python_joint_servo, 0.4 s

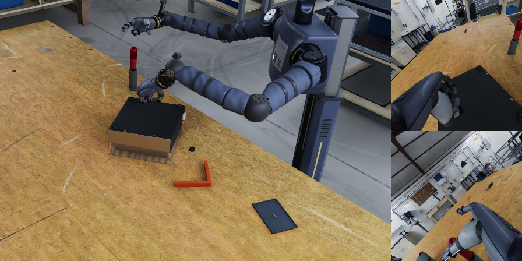R joints 41 48 -14 59 126 -53 6, 678 -395 261, 26 96 -11, 96 -25 9, 96, tips 15 -12 123, 23 101 126, 6 106 126, -10 40 66, -21 39 59. L joints 78 40 -70 82 80 -61 24, 654 149 199, -10 -26 -96, -94 35 0, 2, tips 17 -35 106, 18 -60 108, 6 -43 74, -10 -40 66, -21 -39 60. Torso joints 632. Base. Camera 794 1779 1152, -16 -82 -55, -99 15 6
right.servo_j([0.723, 0.844, -0.250, 1.032, 2.201, -0.928, 0.109])
right.gripper.move(0.096)
right.move_thumb(0.015, -0.012, 0.123)
right.move_index(0.023, 0.101, 0.126)
right.move_middle(0.006, 0.106, 0.126)
right.move_ring(-0.010, 0.040, 0.066)
right.move_little(-0.021, 0.039, 0.059)
left.servo_j([1.369, 0.705, -1.217, 1.427, 1.404, -1.070, 0.413])
left.gripper.move(0.002)
left.move_thumb(0.017, -0.035, 0.106)
left.move_index(0.018, -0.060, 0.108)
left.move_middle(0.006, -0.043, 0.074)
left.move_ring(-0.010, -0.040, 0.066)
left.move_little(-0.021, -0.039, 0.060)
torso.move(0.632)
base.move(0.000, 0.000, 0.000)

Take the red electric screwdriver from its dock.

right.servo_j([0.835, 0.919, -0.397, 1.108, 2.021, -0.923, 0.232])
right.gripper.move(0.056)
right.move_thumb(0.016, 0.019, 0.128)
right.move_index(0.023, 0.087, 0.128)
right.move_middle(0.006, 0.089, 0.126)
right.move_ring(-0.010, 0.040, 0.063)
right.move_little(-0.021, 0.039, 0.057)
left.move_thumb(0.017, -0.034, 0.107)
left.move_middle(0.006, -0.044, 0.073)
